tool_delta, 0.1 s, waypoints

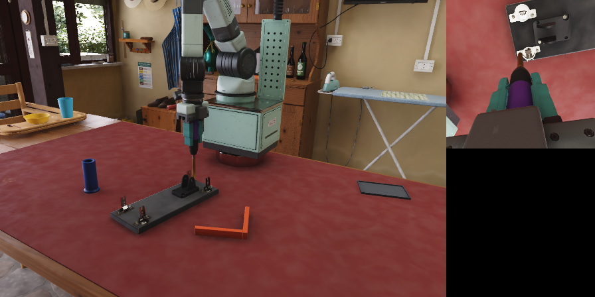R -87 320 996, 1 100 -1, -64 0 -77, 30. Camera 1240, 1 33 94, 100 -2 0

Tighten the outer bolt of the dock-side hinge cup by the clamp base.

R500500502501499500471
